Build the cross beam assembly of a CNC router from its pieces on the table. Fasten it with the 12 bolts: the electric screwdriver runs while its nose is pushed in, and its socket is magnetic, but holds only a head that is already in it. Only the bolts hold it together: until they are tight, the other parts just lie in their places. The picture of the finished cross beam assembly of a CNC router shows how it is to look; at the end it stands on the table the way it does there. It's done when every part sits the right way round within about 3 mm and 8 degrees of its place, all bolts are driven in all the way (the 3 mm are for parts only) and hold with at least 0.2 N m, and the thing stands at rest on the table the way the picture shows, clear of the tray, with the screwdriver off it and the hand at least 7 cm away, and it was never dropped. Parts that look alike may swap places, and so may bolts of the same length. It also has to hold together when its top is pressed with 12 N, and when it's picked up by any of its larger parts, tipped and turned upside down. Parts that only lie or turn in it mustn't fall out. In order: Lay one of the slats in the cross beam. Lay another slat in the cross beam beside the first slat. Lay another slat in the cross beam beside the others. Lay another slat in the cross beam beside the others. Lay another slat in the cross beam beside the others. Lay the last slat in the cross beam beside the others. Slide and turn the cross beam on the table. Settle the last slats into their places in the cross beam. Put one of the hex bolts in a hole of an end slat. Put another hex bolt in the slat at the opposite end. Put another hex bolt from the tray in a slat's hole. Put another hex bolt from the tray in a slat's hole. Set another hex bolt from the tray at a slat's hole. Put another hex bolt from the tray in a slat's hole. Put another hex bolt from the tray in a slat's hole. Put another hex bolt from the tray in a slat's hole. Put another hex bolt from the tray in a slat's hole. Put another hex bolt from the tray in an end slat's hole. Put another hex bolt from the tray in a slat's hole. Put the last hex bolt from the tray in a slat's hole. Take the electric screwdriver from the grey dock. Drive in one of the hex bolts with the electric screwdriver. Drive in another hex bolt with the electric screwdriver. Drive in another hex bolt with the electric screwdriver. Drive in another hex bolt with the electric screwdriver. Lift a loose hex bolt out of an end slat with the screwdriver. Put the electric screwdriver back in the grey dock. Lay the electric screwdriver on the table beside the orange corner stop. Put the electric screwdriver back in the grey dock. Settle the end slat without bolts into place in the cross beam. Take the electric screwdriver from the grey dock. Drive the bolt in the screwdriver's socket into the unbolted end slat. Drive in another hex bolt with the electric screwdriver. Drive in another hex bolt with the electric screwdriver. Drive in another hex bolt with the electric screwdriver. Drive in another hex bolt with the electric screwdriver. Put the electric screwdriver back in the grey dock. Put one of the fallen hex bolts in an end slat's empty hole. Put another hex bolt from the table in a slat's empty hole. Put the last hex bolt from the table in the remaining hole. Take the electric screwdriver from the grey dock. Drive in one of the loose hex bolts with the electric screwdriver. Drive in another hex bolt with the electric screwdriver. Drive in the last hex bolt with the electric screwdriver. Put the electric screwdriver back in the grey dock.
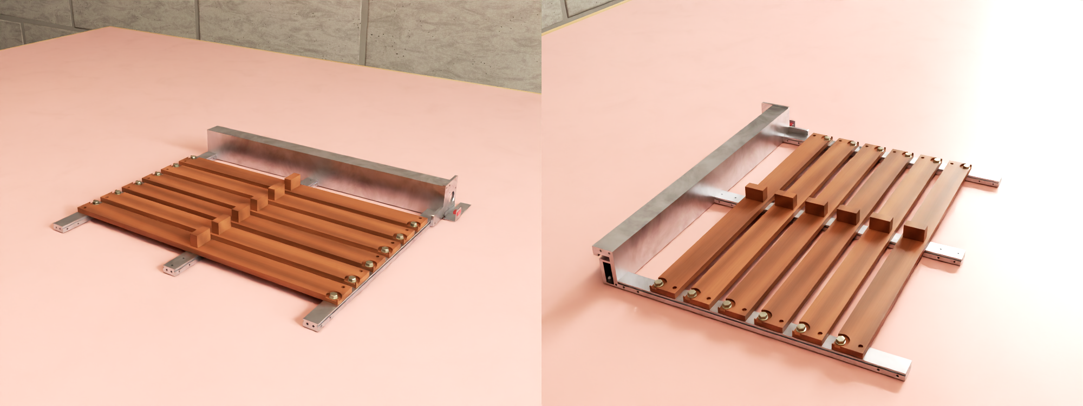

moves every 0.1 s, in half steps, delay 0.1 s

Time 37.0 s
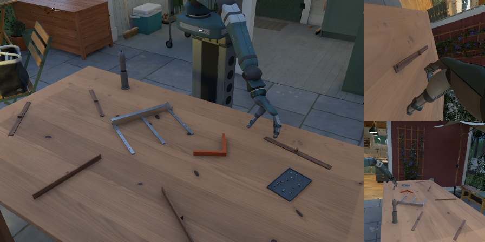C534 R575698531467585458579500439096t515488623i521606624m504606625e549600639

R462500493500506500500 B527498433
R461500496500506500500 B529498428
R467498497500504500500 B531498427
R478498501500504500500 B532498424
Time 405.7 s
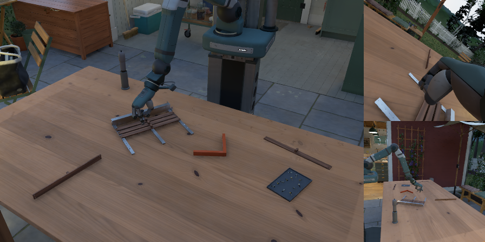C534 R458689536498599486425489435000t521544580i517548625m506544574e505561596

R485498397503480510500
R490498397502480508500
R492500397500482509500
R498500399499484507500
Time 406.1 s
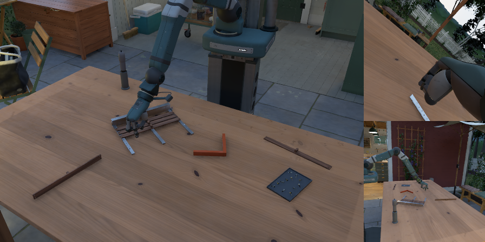C534 R455689514494599488437487424000t521544580i517548625m506544574e507570588

R501502400500486504500
R502512410499490503500
R503524426499492503500
R501538456
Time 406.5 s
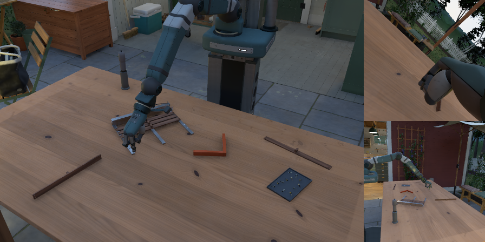C534 R455691494492599488445486418000t521544580i517548625m506544574e509583581

R501546481498498501500
R500532496
hold
R500500500
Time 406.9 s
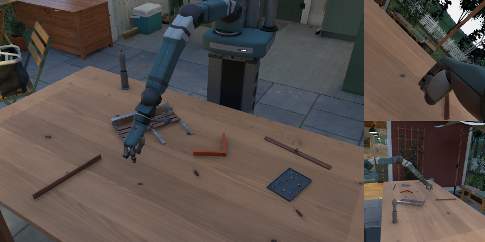C534 R454698489492599488446486417000t521544580i517548625m506544574e509593578

hold
hold
R498500501 B502500497
R487500509500502500500 B510500486
R461502525500508500500 B522499468
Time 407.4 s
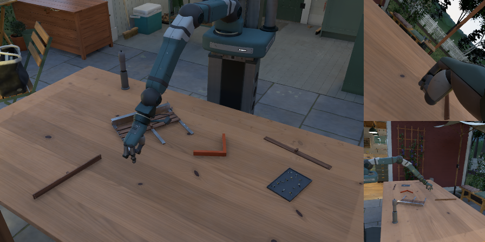C534 R454698489492599488446485417000t521544580i517548625m506544574e508593578

R435504540500512500500 B533499451
R427504551500514500500 B540498443
R447502545500510500500 B541498440
R470498530500506500500 B538498444
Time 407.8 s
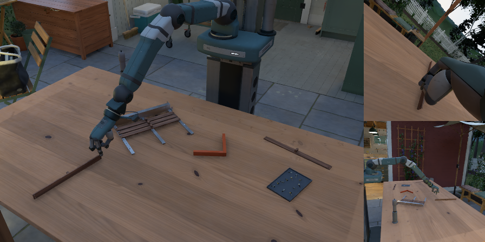C534 R416698503489599489430485430000t521544580i517548625m506544574e487593579

R497498506500500500500 B531499455
R523498476500494500500 B519499472
R547498448500490500500 B507500489
R557496437500488500500
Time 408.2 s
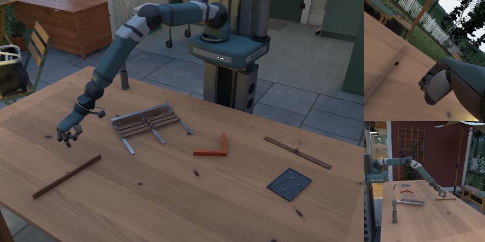C534 R388698513488599491421485441000t521544580i517548625m506544574e470593578

R550498446500488500500
R529500466
R512500484
R507498492500498500500
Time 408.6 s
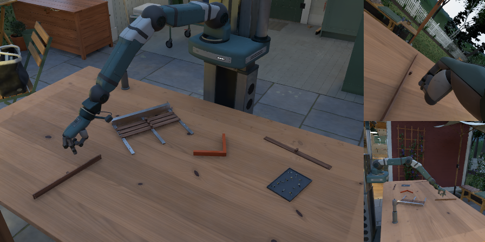C534 R397698503489599491425485435000t521544580i517548625m506544574e473593573

hold
hold
hold
hold
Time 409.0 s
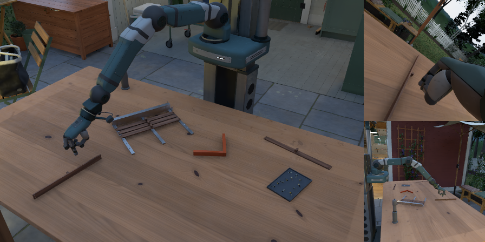C534 R398698502489599491426485435000t521544580i517548625m506544574e474593573

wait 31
R500502500
R502516492
R502532483500498500500
R502542483
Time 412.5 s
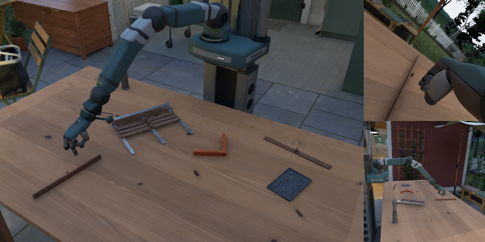C534 R398700500489599490426486434000t521544580i517548625m506544574e474598572

R502544487498498501500
R505534488
R510520490500498500500
R510510493500498500500
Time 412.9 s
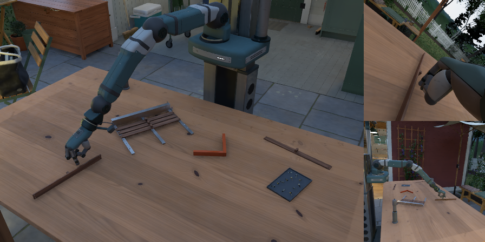C534 R399708498489599490427485434000t521544580i517548625m506544574e474605571

R508504493
R508500493
R508498493500498500500
R506498494
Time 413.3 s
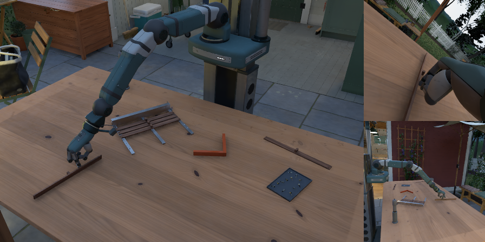C534 R401709496489599490428485433000t521544580i517548625m506544574e475605570

R506498494
R504490495
R504478498
R507464508
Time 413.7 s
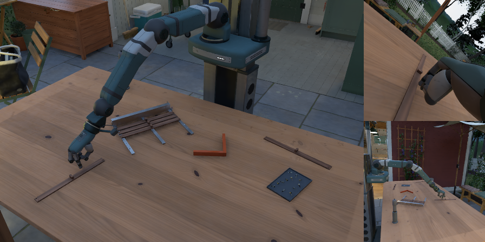C534 R402708495489599490428485432000t521544580i517548625m506544574e475604570

R509456518
R519466535
R527482549500502500500
R528494551500502500500
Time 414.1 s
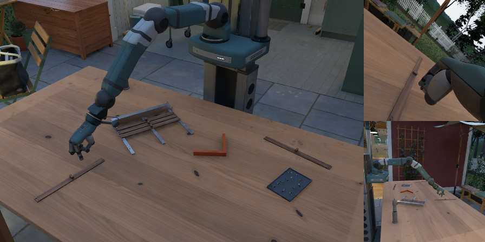C534 R405700499489599490428485432000t521544580i517548625m506544574e476593571

R525500543502502499500
R520502533
R515502524500502500500
R507500512
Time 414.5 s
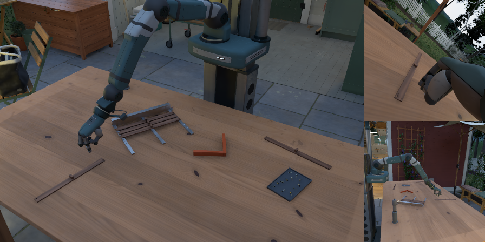C534 R410700509488599490427485434000t521544580i517548625m506544574e476583574

R503500505
hold
hold
hold
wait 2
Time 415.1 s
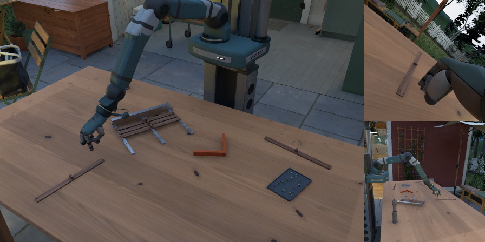C534 R411700510488599490427484434000t521544580i517548625m506544574e476583574

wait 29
R501502497
R505516484502498499500
R508528473502496499500
R509536470500496500500
R508538473500496500500
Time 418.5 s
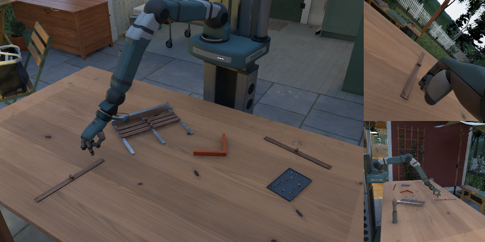C534 R412704506489599490428485432000t521544580i517548625m506544574e476586572

R506534486
R502526495
R499516498
R500508500
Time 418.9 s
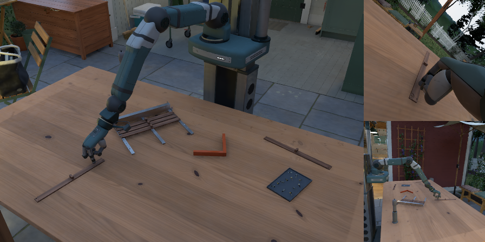C534 R413711503490599490429486431000t521544580i517548625m506544574e476594570

hold
R503504501i500499500
Ri500498499
Ri500499500
R500502500
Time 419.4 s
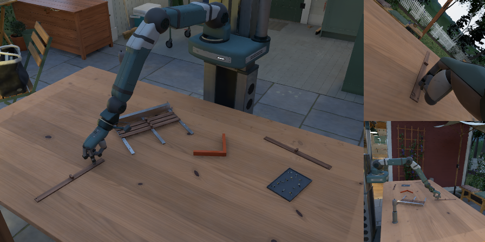C534 R413711504489599490429485431000t521544580i517547624m506544574e476595570

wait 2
Ri500502501
R501502502
R506502506
R509504513i499502501
R515504519
